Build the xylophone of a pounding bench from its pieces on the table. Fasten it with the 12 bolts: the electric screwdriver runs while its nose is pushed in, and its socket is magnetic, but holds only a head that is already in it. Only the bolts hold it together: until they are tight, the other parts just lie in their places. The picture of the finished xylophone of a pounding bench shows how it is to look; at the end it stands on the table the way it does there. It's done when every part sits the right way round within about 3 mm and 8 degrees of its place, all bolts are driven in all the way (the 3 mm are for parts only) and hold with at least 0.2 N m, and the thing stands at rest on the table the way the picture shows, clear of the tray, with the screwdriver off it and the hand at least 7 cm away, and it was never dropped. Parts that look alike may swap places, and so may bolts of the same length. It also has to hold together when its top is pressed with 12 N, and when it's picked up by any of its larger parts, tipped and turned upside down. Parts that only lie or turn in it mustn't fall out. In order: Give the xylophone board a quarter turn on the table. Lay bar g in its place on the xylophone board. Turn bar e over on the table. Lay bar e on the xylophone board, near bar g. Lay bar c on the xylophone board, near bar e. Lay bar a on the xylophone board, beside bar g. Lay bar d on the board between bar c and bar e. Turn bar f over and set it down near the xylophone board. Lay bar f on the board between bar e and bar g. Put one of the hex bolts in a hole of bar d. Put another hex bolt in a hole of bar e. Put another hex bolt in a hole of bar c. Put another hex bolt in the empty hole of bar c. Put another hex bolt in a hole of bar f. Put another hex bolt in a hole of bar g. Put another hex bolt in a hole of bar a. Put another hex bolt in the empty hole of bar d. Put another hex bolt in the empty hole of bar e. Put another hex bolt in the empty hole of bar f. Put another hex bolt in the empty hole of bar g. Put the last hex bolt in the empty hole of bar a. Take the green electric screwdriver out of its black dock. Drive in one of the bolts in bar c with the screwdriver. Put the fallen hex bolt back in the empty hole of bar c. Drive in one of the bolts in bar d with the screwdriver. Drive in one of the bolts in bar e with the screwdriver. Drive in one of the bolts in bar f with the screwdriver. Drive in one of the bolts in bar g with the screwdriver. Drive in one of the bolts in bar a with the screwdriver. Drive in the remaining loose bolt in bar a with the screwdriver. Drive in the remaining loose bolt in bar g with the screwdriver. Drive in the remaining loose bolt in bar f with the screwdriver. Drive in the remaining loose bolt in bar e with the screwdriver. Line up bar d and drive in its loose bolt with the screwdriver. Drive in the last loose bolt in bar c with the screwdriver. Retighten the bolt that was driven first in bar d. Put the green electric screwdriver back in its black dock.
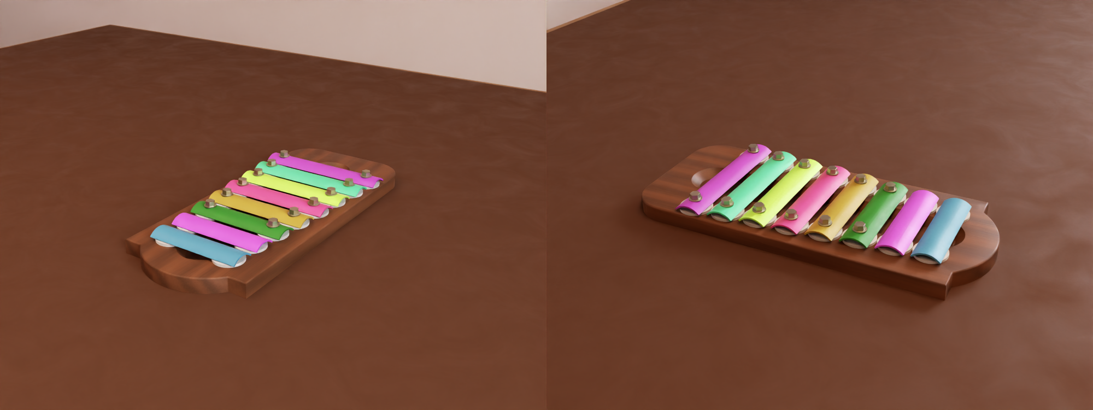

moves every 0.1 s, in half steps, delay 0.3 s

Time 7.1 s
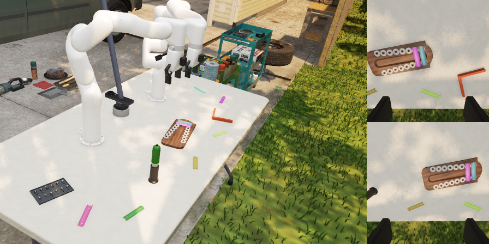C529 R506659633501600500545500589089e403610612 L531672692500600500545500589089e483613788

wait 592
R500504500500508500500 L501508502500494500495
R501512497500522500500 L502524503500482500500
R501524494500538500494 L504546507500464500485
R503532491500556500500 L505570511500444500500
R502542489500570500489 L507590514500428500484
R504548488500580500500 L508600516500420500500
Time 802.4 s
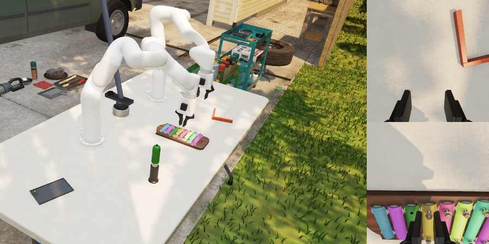C529 R527737664491598484591502458015e453624626 L555717722500600500591500459045e479612783

R449500404516502487500
R448500403516504487500
R448500403516504487500
R447500406516502487500
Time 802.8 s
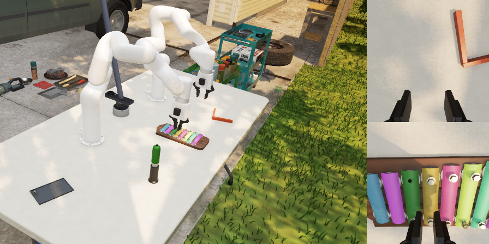C529 R519737649497600494590500457015e440616620 L555717722500600500591500459045e479612783

R450498403516504487500
R449496402516504487500
R450496406514504486500
R446498404514504486500
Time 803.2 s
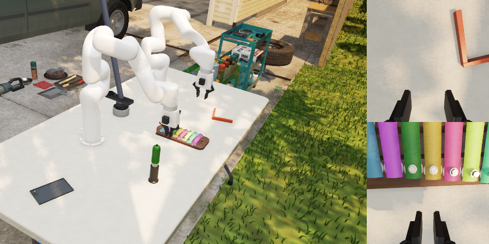C529 R508736629507600505589496455015e423611620 L555717722500600500591500459045e479612783

R446500408516504487500
R448498410514506488500
R446498408513508487500
R442500409513512487500
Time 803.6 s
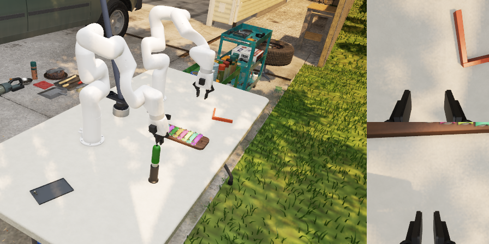C529 R497736608517597515587492451015e411610620 L555717722500600500591500459045e479612783

R440500413512516489500
R435500416511518491500
R432498416509522489500
R429500418509526489500
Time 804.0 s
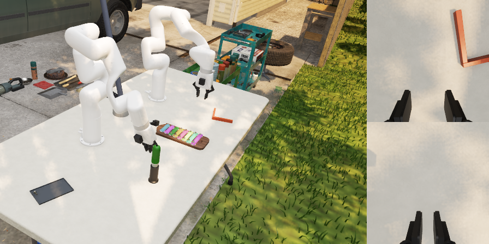C529 R485735589528593523583489445015e405610619 L555717722500600500591500459045e479612783

R426500417508528490500
R421502418507532493500
R421502425506534494500
R419500424504536492500
